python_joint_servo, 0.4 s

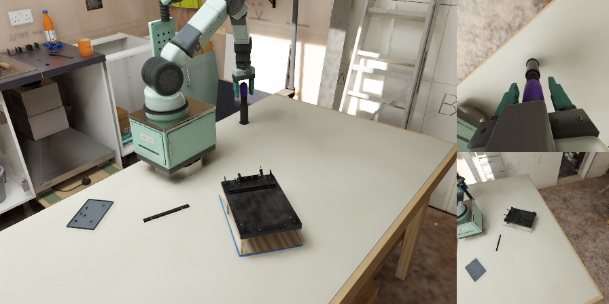R joints -74 47 29 102 -34 40 -33, -42 460 150, 0 0 -100, 42 91 0, 62. Camera 1074 -875 838, -59 64 -50, 75 66 -3
arm.servo_j([-1.290, 0.825, 0.506, 1.787, -0.589, 0.693, -0.569])
arm.gripper.move(0.062)

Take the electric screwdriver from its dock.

arm.servo_j([-1.291, 0.830, 0.503, 1.786, -0.592, 0.689, -0.568])
arm.gripper.move(0.024)
